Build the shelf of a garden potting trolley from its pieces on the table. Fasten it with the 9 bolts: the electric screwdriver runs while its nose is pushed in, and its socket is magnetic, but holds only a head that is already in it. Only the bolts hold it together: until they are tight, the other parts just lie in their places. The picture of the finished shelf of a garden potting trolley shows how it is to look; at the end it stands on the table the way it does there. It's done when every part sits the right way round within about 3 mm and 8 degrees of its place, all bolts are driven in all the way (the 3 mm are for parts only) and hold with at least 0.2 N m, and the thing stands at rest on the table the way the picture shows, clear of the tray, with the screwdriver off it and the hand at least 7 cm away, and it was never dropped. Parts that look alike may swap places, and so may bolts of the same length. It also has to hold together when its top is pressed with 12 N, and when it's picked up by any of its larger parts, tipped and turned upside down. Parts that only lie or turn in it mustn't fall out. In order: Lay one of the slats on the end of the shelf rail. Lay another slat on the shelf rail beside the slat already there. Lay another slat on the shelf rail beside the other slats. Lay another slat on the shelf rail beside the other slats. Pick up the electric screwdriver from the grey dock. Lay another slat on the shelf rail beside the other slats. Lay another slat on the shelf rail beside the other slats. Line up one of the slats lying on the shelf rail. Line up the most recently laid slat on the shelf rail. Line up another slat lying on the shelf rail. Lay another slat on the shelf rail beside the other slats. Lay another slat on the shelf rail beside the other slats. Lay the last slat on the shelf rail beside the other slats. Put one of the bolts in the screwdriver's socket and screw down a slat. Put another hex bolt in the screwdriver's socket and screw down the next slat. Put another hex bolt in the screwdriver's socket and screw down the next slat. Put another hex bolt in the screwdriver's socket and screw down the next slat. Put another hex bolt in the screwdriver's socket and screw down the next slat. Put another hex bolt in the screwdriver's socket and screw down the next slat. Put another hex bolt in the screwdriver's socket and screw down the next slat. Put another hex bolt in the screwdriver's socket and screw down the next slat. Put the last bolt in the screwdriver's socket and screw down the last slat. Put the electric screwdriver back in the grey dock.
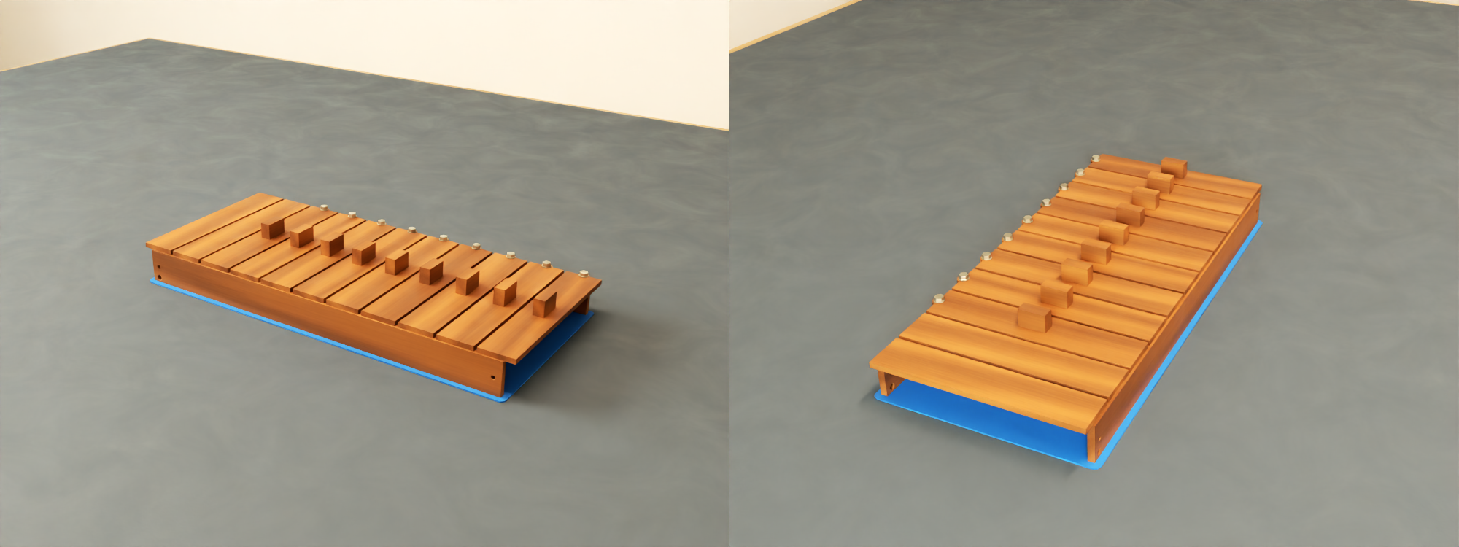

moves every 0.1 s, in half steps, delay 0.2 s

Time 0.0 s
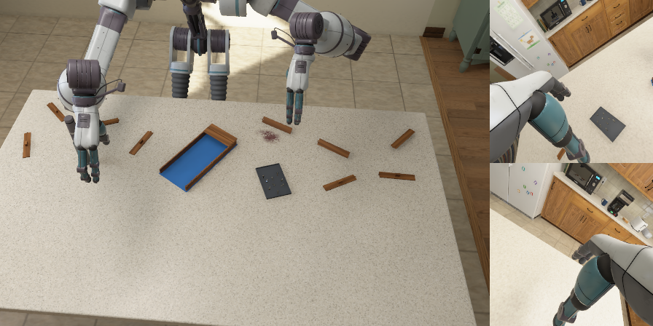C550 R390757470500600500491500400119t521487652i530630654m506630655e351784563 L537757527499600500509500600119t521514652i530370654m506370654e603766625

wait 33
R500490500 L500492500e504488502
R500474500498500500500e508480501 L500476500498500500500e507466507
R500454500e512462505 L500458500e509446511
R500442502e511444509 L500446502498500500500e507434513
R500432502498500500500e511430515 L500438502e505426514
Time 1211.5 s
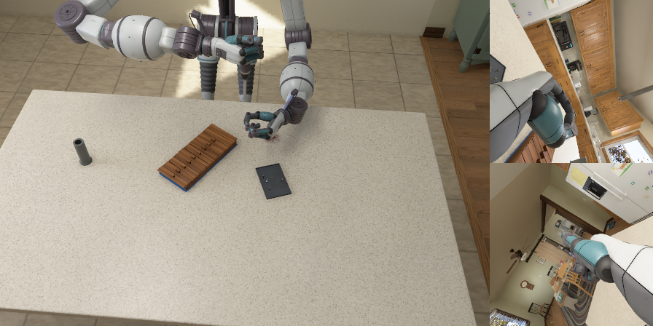C550 R514713553593496538538506408000t585617598i532555592m507552587e351730603 L497794543403476494496493600000t524451633i528436635m509446586e560803685

Re500496498
Re498494498
Re498494498
Re498492498
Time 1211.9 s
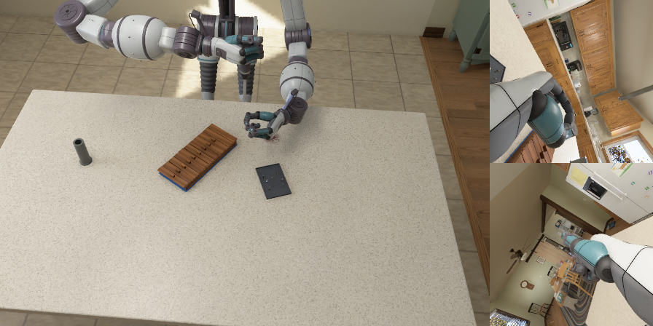C550 R514713553593496538538506408000t585617598i532555592m507552587e351730604 L497794543403476494496493600000t524451633i528436635m509446586e559803685

Re498494498
Re498494498
Re498492498
Re498494498
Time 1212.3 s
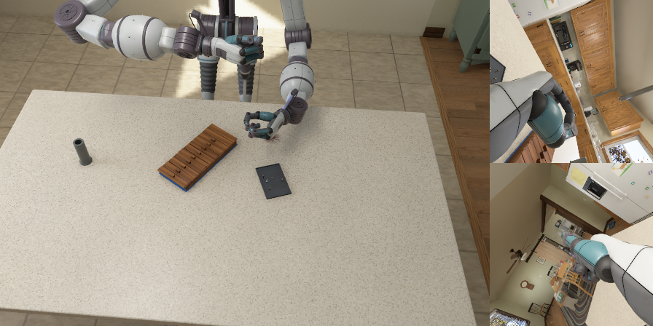C550 R514713553593496538538506408000t585617598i532555592m507552587e351730603 L497794543403476494496493600000t524451633i528436635m509446586e559803685

Re498494498
Re498494498
Re498492498
Re498494498
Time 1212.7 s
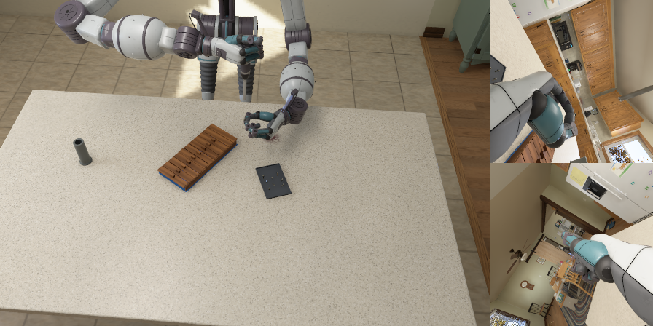C550 R514714553593495538538506408000t585617598i532555592m507552587e351730603 L497794543403476494496493600000t524451633i528436635m509446586e559803685

Re498494498
Re498494498
Re498494498
Re500494498
Re500494498
Re500494498
Re498494498
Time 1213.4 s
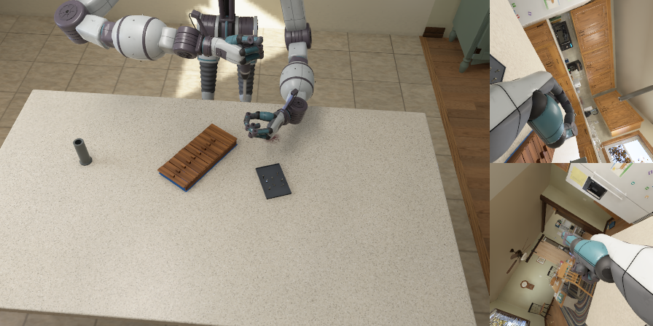C550 R514713553593496538538506408000t585617598i532555592m507552587e351730603 L497794543403476494496493600000t524451633i528436635m509446586e559803685

Re498492498
Re498492498
Re498494498
Re498496498
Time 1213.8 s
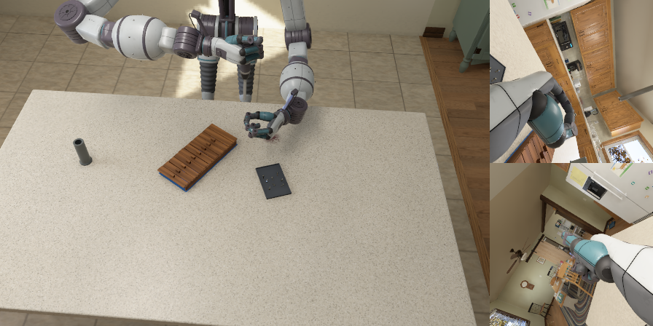C550 R514713553593496538538506408000t585617598i532555592m507552587e351730603 L497794543403476494496493600000t524451633i528436635m509446586e559803685

Re498494498
Re498492498
Re500494498
Rm501500496e500494498
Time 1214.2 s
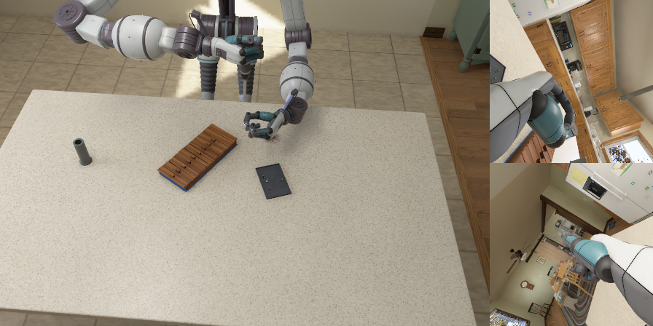C550 R514713553593496538538506408000t585617598i532555592m507552587e351730603 L497794543403476494496493600000t524451633i528436635m509446586e559803685

Re498494498
Re498494498
Re498494498
Re498492498
Re500494498
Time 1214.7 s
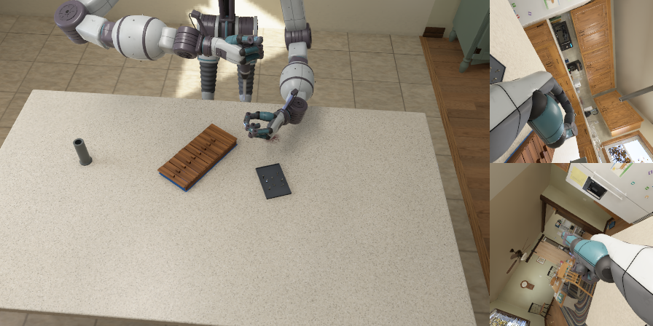C550 R514713553593496538538506408000t585617598i532555592m507552587e351730603 L497794543403476494496493600000t524451633i528436635m509446586e559803685

Re500494498
Re498494498
Re498492498
Re498494498
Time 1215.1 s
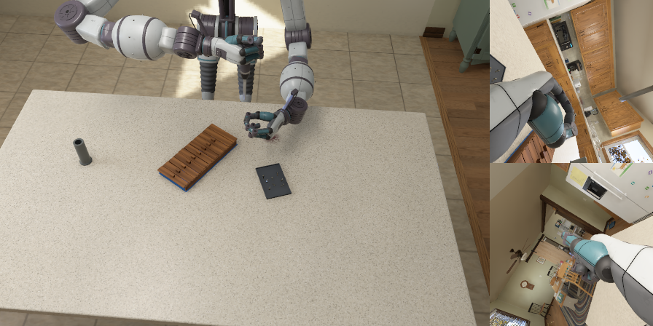C550 R514713553593496538538506408000t585617598i532555592m507552587e351730603 L497794543403476494496493600000t524451633i528436635m509446586e559803685

Re500494498
Re500494498
Re498494498
Re498494498
Re498494498
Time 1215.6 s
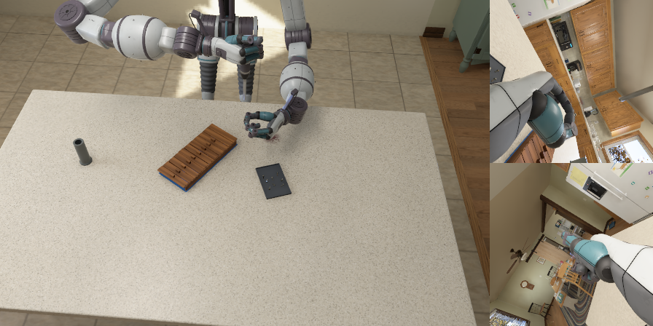C550 R514713553593496538538506408000t585617598i532555592m507552587e351730603 L497794543403476494496493600000t524451633i528436635m509446586e559803685

Re498492498
Re498494498
Re498494498
Re500494498
Re500494498
Re500494498
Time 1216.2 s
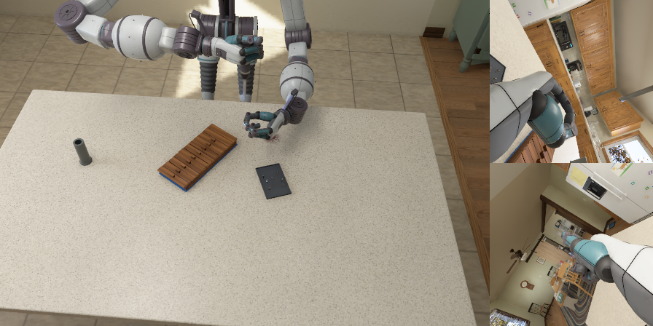C550 R514713553593496538538506408000t585617598i532555592m507552587e351730603 L497794543403476494496493600000t524451633i528436635m509446586e560803685

Re498494498
Re498492498
Re498492498
Re498494498
Re500494498
Re500494498
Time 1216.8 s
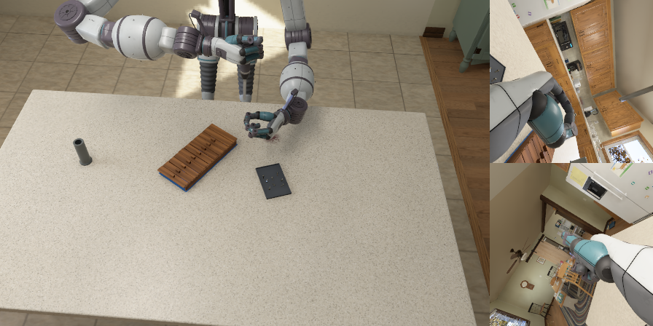C550 R514713553593496538538506408000t585617598i532555592m507552587e351730603 L497794543403476494496493600000t524451633i528436635m509446586e559803685

Re500494498
Re498494498
Re498494498
Re498492498
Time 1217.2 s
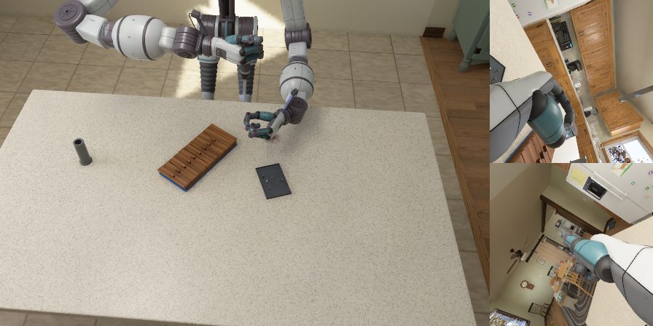C550 R514713553593496538538506408000t585617598i532555592m507552587e351730603 L497794543403476494496493600000t524451633i528436635m509446586e559803685

Re498494498
Re498494498
Re498494498
Re498492498
Re498494498
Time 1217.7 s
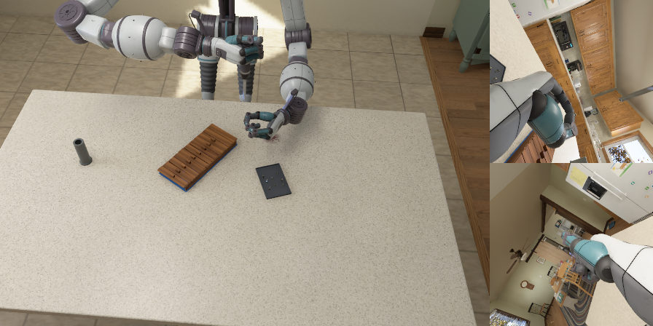C550 R514713553593496538538506408000t585617598i532555592m507552587e351730603 L497794543403476494496493600000t524451633i528436635m509446586e559803685

Re500494498
Re500494498
Re500494498
Re498494498
Re498494498
Re498492498
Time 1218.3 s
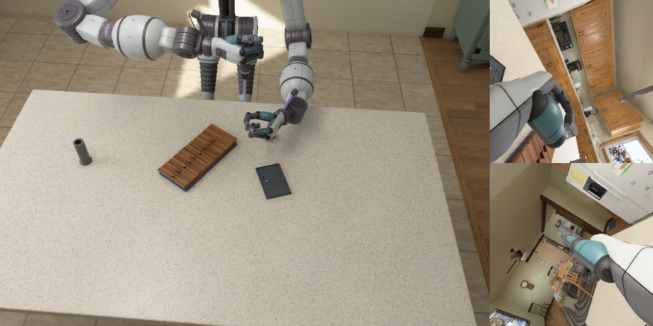C550 R514713553593496538538506408000t585617598i532555592m507552587e351730603 L497794543403476494496493600000t524451633i528436635m509446586e559803685

Re498494498
Re498494498
Re498494498
Re498492498
Re500494498
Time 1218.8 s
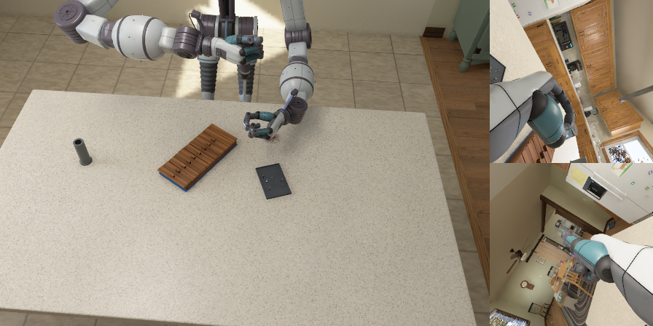C550 R514713553593496538538506408000t585617598i532555592m507552587e351730603 L497794543403476494496493600000t524451633i528436635m509446586e559803685

Re500494498
Rm500500496e500494498
Re498494498
Re498494498
Re498494498
Re498492498
Re498494498
Re498494498
